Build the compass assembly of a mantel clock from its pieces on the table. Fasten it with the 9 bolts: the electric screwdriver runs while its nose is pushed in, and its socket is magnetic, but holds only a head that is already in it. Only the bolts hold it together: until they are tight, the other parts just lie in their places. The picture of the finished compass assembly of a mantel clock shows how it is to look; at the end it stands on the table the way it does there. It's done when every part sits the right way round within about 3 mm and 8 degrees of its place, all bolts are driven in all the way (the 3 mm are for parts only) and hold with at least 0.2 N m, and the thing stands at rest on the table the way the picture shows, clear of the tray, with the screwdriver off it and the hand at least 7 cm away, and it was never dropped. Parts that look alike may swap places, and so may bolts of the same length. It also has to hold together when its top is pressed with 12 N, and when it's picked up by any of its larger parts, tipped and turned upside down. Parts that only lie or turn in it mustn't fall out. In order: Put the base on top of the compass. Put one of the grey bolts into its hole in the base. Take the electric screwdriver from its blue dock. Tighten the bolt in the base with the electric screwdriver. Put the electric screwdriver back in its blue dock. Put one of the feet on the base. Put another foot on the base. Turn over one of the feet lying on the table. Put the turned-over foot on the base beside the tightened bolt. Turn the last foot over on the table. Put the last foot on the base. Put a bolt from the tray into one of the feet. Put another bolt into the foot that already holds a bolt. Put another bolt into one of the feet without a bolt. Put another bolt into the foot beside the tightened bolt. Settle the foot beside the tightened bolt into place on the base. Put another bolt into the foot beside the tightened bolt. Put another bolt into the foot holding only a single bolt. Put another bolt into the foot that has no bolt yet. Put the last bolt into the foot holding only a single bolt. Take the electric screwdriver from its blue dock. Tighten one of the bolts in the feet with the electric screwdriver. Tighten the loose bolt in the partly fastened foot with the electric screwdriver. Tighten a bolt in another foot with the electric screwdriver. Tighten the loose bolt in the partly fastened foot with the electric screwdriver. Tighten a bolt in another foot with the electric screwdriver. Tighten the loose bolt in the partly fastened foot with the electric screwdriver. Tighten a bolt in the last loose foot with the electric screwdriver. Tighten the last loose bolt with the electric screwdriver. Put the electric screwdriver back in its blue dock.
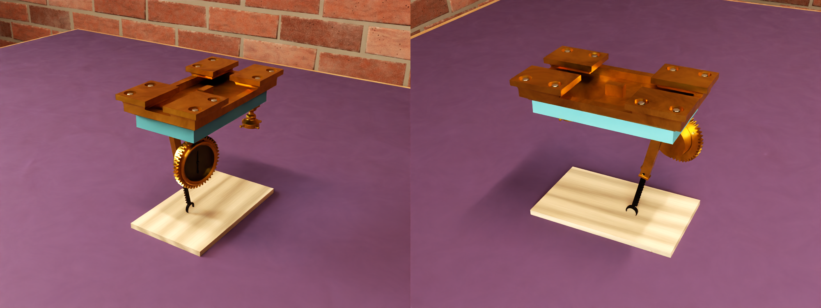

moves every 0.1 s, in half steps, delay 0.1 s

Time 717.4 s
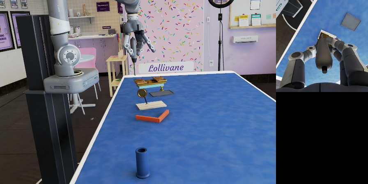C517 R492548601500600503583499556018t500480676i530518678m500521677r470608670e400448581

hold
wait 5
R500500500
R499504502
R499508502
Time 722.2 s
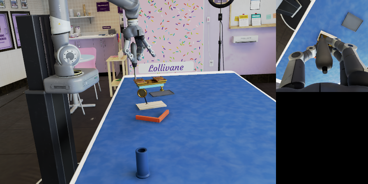C517 R492555601501600503583498556018t500480676i530518678m500521677r470608670e402447582

hold
hold
hold
R500506500
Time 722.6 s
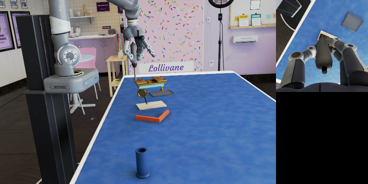C517 R492555601501600503583498556018t500480676i530518678m500521677r470608670e402447582

hold
R502506501
hold
R500506500
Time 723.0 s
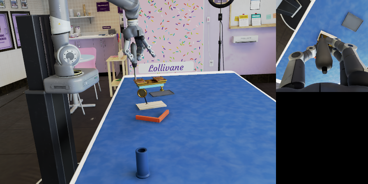C517 R492555601501600503583498556018t500480676i530518678m500521677r470608670e402447582

R498508499i500482492
hold
hold
hold
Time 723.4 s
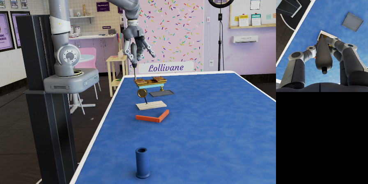C517 R492555601501600503583498556018t500480676i530518677m500521677r470608670e402447582

R500508500
hold
R497508501
Ri500482493
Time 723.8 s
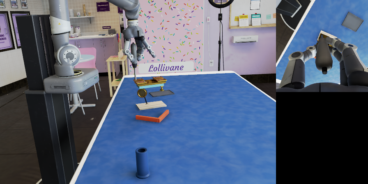C517 R492556601501600503583498556018t500480676i530518677m500521677r470608670e402447582

hold
hold
R500508500
hold
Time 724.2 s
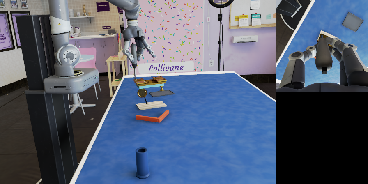C517 R492556601501600503583498556018t500480676i530518677m500521677r470608670e402447582

hold
hold
R498508499
hold
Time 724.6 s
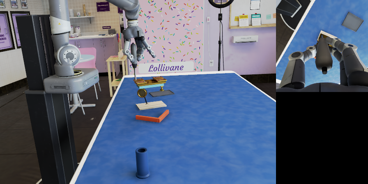C517 R492556601501600503583498556018t500480676i530518677m500521677r470608670e402447582

R500508500
hold
hold
hold
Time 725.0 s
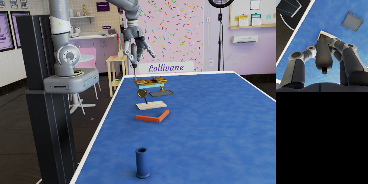C517 R492556601501600503583498556018t500480676i530518677m500521677r470608670e403447582

hold
hold
Ri500483493
hold
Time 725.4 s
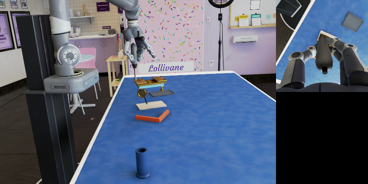C517 R492556601501600503583498556017t500480675i530518677m500521677r470608670e403447582

hold
hold
R498508499
R497508501
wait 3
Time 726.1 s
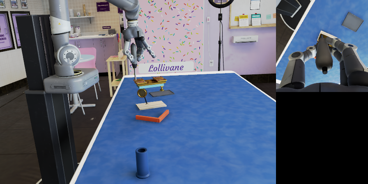C517 R492556601501600503583497556017t500480675i530518677m500521677r470608670e402447582

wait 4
R500500500
R500492500
R499476497
R502464490
R510468465
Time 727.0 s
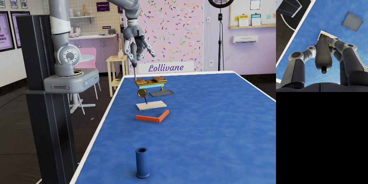C517 R492553601501600503583498556018t500480676i530518677m500521677r470608670e400448581

R516486437
R521494428
R518494433
R512494450
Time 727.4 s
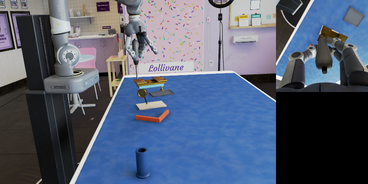C517 R495550587501600503583498556018t500480676i530518677m500521677r470608670e402448581

R508494468
R505496485
hold
hold
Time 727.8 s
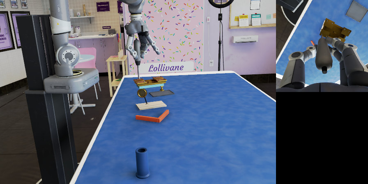C517 R497549581501600503583498556018t500480676i530518677m500521677r470608670e404448582

hold
hold
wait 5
R498502499
R497504501
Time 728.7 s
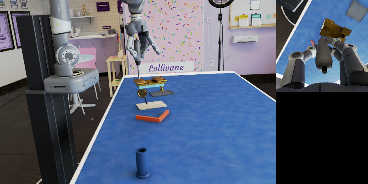C517 R497549581501600503583498556018t500480676i530518677m500521677r470608670e403448582

R497506501
R499506502
R497506501
R496506503499500497500
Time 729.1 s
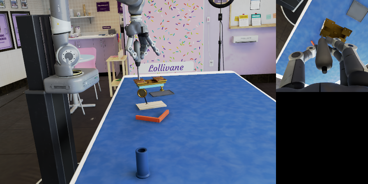C517 R497551582501600503583498556018t500480676i530518677m500521677r470608670e404447582

R497506501
R498506499
R500506500
R500506500
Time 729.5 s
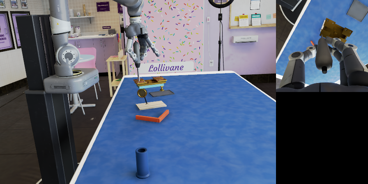C517 R496552582502600502583497556017t500480676i530518677m500521677r470608670e403448582

R500506500
R500504500
R498504499
hold
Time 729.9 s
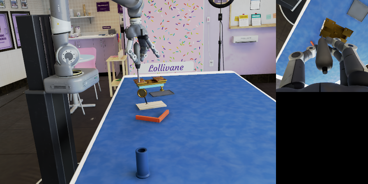C517 R496553582502600502583497556017t500480676i530518677m500521677r470608670e404447582

R498504499
hold
R500504500
hold
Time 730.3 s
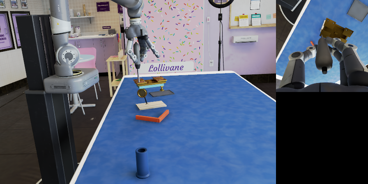C517 R496554582502600502583497556017t500480676i530518677m500521677r470608670e404447582

hold
hold
hold
hold
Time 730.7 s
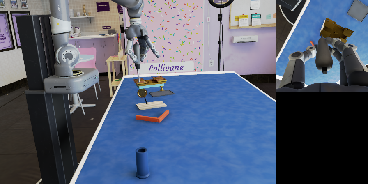C517 R496554582502600502583497556017t500480676i530518677m500521677r470608670e404447582

R498506499
R500506500
hold
R499506502
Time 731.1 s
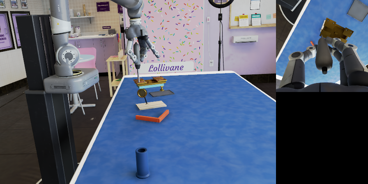C517 R496554582502600502583497556017t500480676i530518677m500521677r470608670e404448582

hold
hold
hold
R498504499
hold
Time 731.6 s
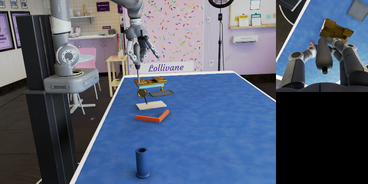C517 R496554582502600502583497556017t500480676i530518677m500521677r470608670e404447582

R500504500
hold
R500504500
R498504499
